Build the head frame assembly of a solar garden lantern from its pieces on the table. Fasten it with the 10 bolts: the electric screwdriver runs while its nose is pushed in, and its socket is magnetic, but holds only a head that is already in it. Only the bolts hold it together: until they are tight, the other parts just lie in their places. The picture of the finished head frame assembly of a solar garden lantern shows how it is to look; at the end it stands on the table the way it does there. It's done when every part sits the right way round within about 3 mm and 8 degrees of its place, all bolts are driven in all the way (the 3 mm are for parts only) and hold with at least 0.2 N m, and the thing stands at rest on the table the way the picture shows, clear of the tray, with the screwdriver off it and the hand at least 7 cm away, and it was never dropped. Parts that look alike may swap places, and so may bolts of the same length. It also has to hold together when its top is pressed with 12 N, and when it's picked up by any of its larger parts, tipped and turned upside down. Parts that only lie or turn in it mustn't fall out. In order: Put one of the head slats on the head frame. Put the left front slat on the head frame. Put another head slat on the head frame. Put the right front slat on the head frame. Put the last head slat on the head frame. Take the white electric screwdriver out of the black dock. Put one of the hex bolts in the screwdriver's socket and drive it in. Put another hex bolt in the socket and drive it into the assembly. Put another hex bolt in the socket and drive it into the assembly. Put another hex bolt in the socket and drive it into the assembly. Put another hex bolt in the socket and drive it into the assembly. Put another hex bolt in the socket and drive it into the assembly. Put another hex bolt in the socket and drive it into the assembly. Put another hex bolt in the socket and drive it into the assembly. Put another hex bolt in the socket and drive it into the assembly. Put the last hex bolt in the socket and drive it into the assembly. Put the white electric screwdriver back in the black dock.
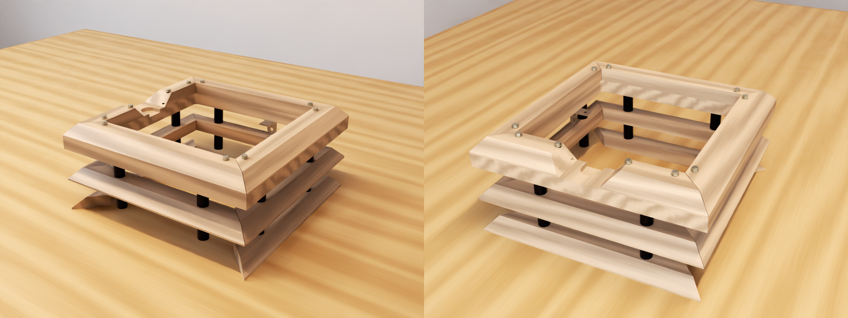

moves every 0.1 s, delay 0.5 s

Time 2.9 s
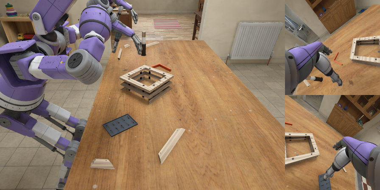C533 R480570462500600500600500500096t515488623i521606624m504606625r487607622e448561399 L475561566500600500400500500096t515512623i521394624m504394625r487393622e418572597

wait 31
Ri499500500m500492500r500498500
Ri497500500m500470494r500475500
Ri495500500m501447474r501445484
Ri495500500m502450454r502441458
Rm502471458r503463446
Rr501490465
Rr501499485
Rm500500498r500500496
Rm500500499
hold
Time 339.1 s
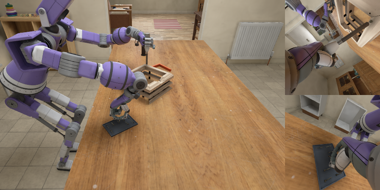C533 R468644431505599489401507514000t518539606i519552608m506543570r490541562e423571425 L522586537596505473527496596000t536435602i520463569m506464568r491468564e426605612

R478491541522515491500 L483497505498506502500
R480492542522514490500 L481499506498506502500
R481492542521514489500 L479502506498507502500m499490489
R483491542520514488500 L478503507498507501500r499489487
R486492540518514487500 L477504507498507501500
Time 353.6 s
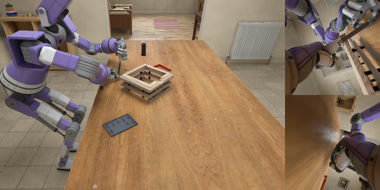C533 R458649550579539547448504585000t517539606i520552608m507545563r490543555e436584446 L476610543570510430568518571000t536435602i520463569m506464569r491468564e397625625

L500499500
hold
hold
Lt499494497
hold
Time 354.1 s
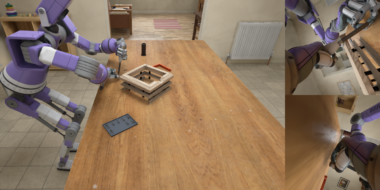C533 R458649550579539547448504585000t517539606i519552608m507545563r490543555e436584446 L476610543570510430568518571000t536435602i520463569m506464569r491468564e397625625

hold
hold
hold
Lm499491489
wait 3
Rt501504498i501496497 Lt498494496
Rt500502499i500498499
Rt500499500i500501500
R498500499 L500499500m500491489
R497500498t500498500i500502500 L500498500
R497499498t500497500i499503500 L500498500
R496498498t500495500i499505500m500500501r500500501 L500498500t498495497
R494494497i499506500m500499505r500498505 L500497500
R492491495t500498500m500500506r500497506 L500496501m501490489
R490486490m500500506r500498507 L500495501
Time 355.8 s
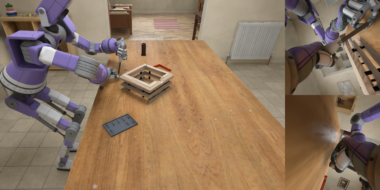C533 R458649550579539547448504585000t517538607i519553608m507545563r490543555e436584446 L476610543570510430568518571000t536435602i520463569m505464569r491468564e397625625

R489483485m500500503r500499505 L500494501
R489481476m500500502r500500504 L500493501
R491480468m500500502 L500493501
R496481461e471488455 L501492500r498489487
R502484459m500500502 L501491499e504495503
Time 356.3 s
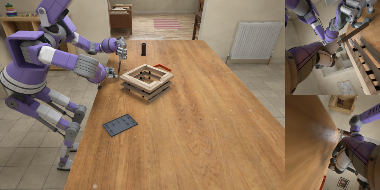C533 R454645547579539547448504585004t517534607i518560608m507544569r490540562e435580444 L477608543570510430568518571000t536435602i520463569m506464569r491468564e398625625

R506486456m500500502 L501490499
R508487457 L501489500500499500500r499489487
R505492460m500500502 L501490498501498500500m500491488
R502495462 L502489495501498499500
R500497462500501501500e445529473 L502489492501497499500
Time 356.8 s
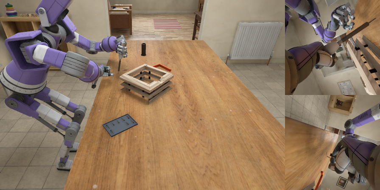C533 R450636532579539547448504585004t517534606i518560608m507544572r490540566e423573424 L477605544570510430568518571000t536435602i520463569m506464569r491468564e399623626

R498499461499502501500 L502489491502497500500
R498499464499503501500 L502488491502496499500
R501500468498506503500 L503487487502495498500
R507501472498509505500 L503486484502494498500e510488503
R512501477497511506500 L503486483503494498500m499490489
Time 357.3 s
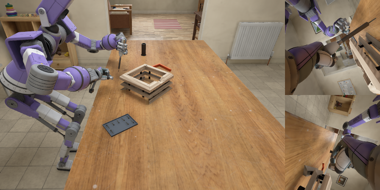C533 R452631508579540546448504586004t517534606i518560608m507544574r490540566e394583405 L478599542573510432566516573000t536435602i520463569m506464568r491468564e401621626

R514502479497513507500 L503486484503494499500
R515501480497514508500 L504487483502493499500
R514501480497514509500 L503488483502494498500
R513501480497515510500 L503488484503494498500m500490489
R513501479498517510500 L503488486503494499500t497495497
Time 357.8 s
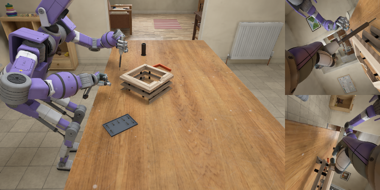C533 R453631492581545537457504590004t517534606i518560608m507544574r490540566e380582400 L479593536578510438560512579000t536435602i520463569m506464568r491468564e406616627

R512501478498519511500 L503488486502494499500
R510500478499521513500 L503489485502495499500r500489487
R508501478500524515500 L503489484503495498500
R504502478501525516500 L503491485503495498500i502493487
R500502479502525516500 L503493486502495499500m501490489
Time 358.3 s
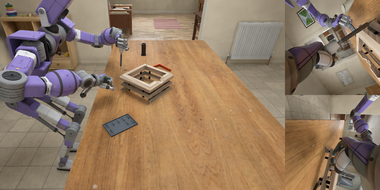C533 R461633479578561510484504599004t517534606i518560608m507544574r490540566e379579400 L482586526586509449550506586000t536435602i520463569m505464568r491468564e413608626

R496502480504526516500 L503493486502494499500t498496497
R492502481505526515500 L503493486502494499500
R490503482507526515500 L502495487502495499500
R491504482508526514500 L501497489502496500500
R495505481509525513500 L501499491501497500500t499495497r499489487
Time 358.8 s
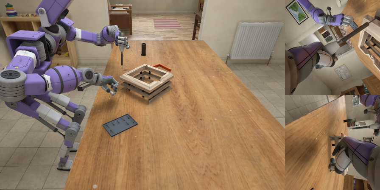C533 R463634468560578484520504598004t517534606i518560608m507544574r490540566e380579400 L484581519590507457543501590000t535435602i520463569m505464568r491468564e420607619

R500505477511526513500 L502500492501497499500
R507506474512526512500 L502501494
R514507471512525510500 L501501496m500490489
R519506470513525508500 L500502498501499501500r498489488
R522506469514526507500 L500503499
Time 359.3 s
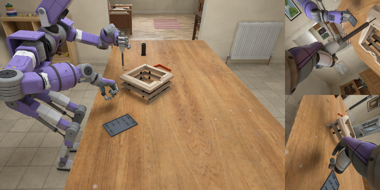C533 R457637456523594475566504575004t517534606i518560608m507544574r490540566e377578400 L485579513594506466534497594000t535435602i520463569m506464568r491468564e425610610

R523506469515526506500 L500502499
R523507468515525505500 L500501500i501493488
R521508468515524503500 Lm499490490
R518508472513522501500
R514507478510518501500e504498501
